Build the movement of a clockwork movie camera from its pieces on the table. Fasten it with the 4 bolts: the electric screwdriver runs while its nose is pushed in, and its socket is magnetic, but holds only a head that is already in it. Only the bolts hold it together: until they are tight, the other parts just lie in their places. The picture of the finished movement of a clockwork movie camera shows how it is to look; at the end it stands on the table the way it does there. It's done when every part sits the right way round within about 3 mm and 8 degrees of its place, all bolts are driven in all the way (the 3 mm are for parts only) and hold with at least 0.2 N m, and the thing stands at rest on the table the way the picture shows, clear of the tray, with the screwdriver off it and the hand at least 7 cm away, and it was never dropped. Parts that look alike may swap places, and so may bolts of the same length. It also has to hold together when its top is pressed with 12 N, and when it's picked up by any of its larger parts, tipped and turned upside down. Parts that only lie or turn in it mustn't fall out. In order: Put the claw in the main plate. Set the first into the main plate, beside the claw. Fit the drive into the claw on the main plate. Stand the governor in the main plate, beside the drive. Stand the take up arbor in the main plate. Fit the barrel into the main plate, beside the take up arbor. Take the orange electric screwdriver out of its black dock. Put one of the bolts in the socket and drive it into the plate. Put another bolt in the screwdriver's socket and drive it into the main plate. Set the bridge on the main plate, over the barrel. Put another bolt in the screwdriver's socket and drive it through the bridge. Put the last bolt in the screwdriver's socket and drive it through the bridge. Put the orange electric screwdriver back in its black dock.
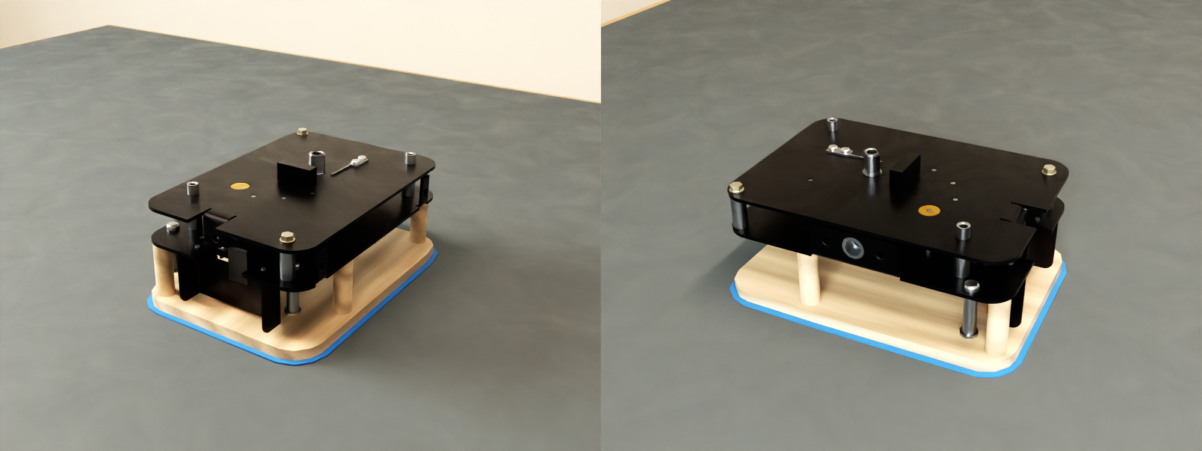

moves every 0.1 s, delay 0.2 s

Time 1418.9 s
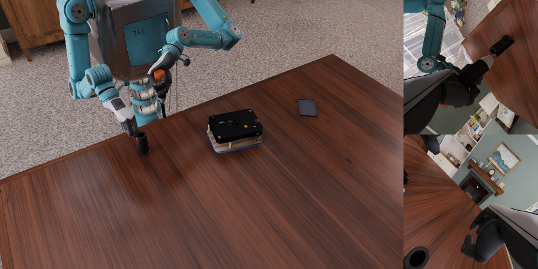C546 R438694435516597479558474423006t517532606i518562608m507544574e374696504 L465666458528528408595476521000t537435601i519466573m505466572e522665551

B493477500
B496486500
hold
hold
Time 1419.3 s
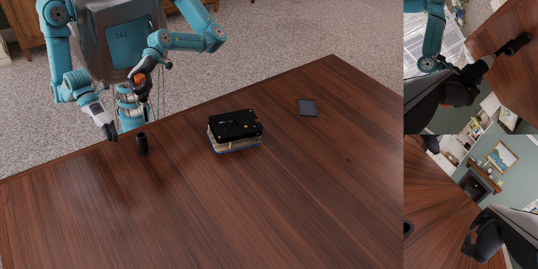C546 R426694431516597479558474423006t517532606i518562608m507544574e364696500 L452666453528528408595476521000t537435601i519466573m505466572e511665548

hold
hold
hold
hold
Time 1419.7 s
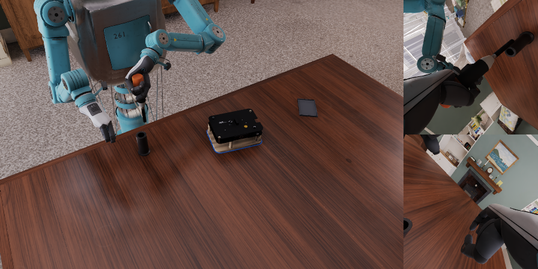C546 R426694431516597479558474423006t517532606i518562608m507544574e364696500 L452666453528528408595477521000t537435601i519466573m505466572e511665548

Lm501491480
Lt497495498
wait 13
Lt497494496
hold
hold
hold
hold
hold
L500499499t497495497
L499498495
L497496490
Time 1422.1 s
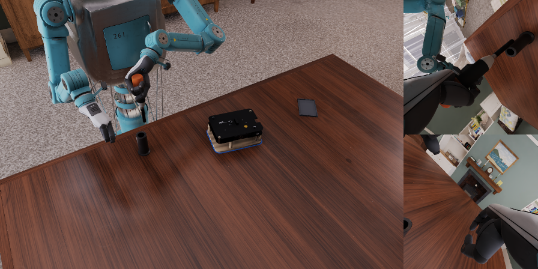C546 R425694431516597479558474423006t517532606i518562608m507544574e364696500 L452665453528528408595477521000t537435601i519466573m505466572e511665548

L496494482
L496493476
L495496476
L495499481
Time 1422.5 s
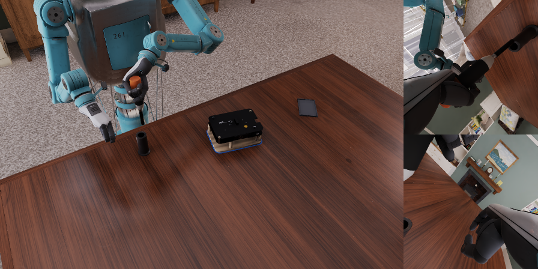C546 R425694431516597479558474423006t517532606i518562608m507544574e364696500 L451664446528528408595476521000t537435601i519466573m505466572e508662542

L498503490
L500505497t497495498
L500505500
L500502501
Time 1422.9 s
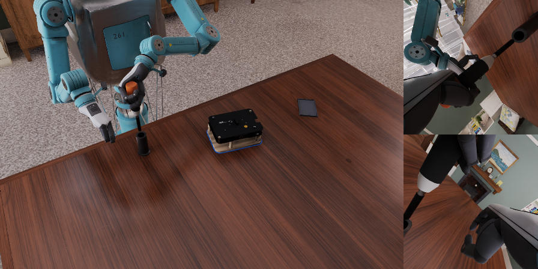C546 R425694431516597479558474423006t517532606i518562608m507544574e364696500 L450665440528528408595477521000t537435601i519466573m505466572e506661539

hold
Lm501491481
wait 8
Lt497494496
hold
hold
hold
hold
hold
hold
Lt497495497
hold
hold
hold
Li502487483
hold
hold
Lt497495498
hold
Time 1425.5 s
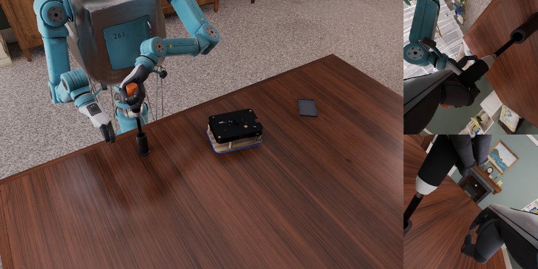C546 R425694431516597479558474423006t517532606i518562608m507544574e364696500 L450665440528528408595477521000t537435602i519466573m506466572e506661540

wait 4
L500502500
L500506501i503488483
L500508501
L500508501
L500508500
L500507500
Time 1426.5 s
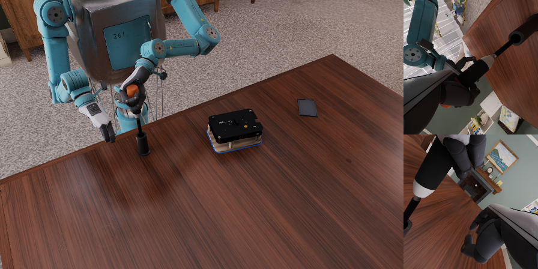C546 R425694431516597479558474423006t517532606i518562608m507544574e364696500 L450668441528528408595477521000t537435602i519466573m506466572e505663541

L499506501t497494496
L499505501
L500503500
hold
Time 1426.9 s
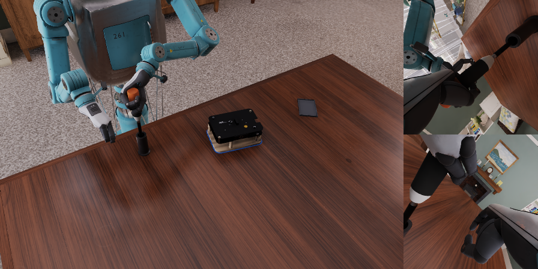C546 R425694431516597479558474423006t517532606i518562608m507544574e364696500 L450671441528528408595477521000t537435602i519466573m506466572e505665542

hold
Lm500491480
hold
Le502497499
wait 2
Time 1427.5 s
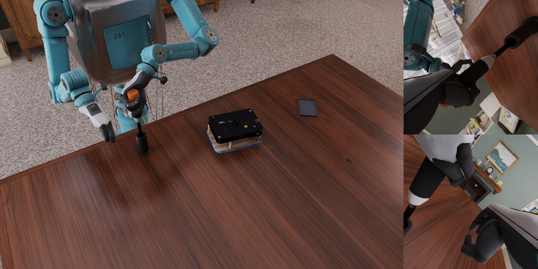C546 R425694431516597479558474423006t517532606i518562608m507544574e364696500 L450672441528528408595477521000t537435601i519466573m505466572e505664541

L500500501t497495497
L500505501
L500512500m501491480
L499519500500500499500
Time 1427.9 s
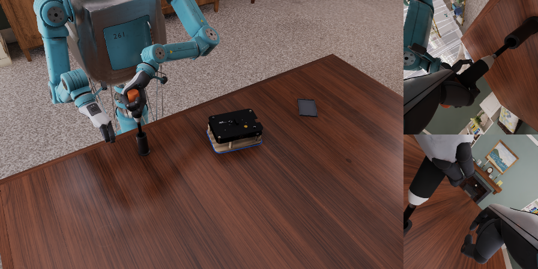C546 R425694431516597479558474423006t517532606i518562608m507544574e364696500 L450673441528528408595477521000t537435601i519466573m505466572e505665542

L499523500
L500526501
L500525501
L500519500
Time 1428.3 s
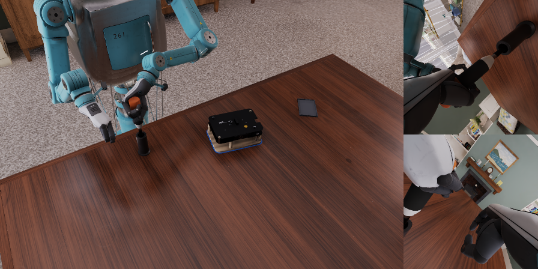C546 R425694431516597479558474423006t517532606i518562608m507544574e364696500 L450682441528527408595476522000t537435601i519466573m505466572e503669544

L499513500
L500510500t497495498
L500509501
L500507501i503488482
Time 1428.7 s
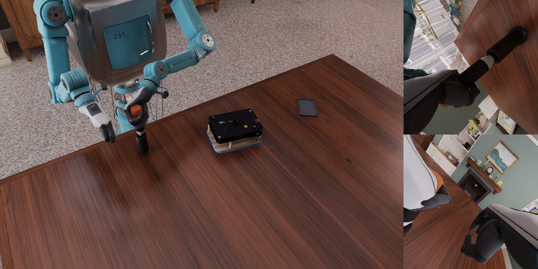C546 R425694431516597479558474423006t517532606i518562608m507544574e364696500 L450689440528527408595476522000t537435601i519466573m505466572e502672546

L500506500
hold
hold
Lm501491481
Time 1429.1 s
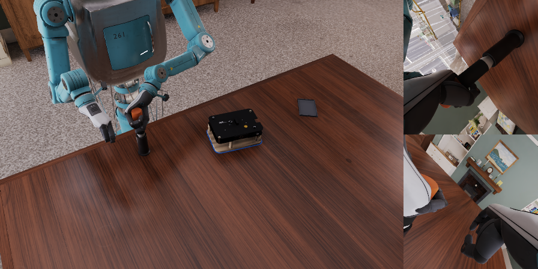C546 R425694431516597479558474423006t517532606i518562608m507544574e364696500 L450692441528527408595476522000t537435602i519466573m505466572e501673547

hold
Le503496498
hold
L500500500t498500499i501496494m500496493
Lt499506505i500499504m500496497
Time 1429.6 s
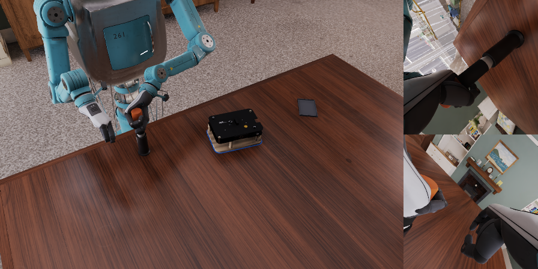C546 R425694431516597479558474423006t517532606i518562608m507544574e364696500 L450692441528527408595476522000t537435602i519466573m505466572e501672546

Lt497522518i501491532m500493516
Lt492548524i503462551m499468543
Lt484560517i504437545m499438548
Lt484550506i501441521m499442535
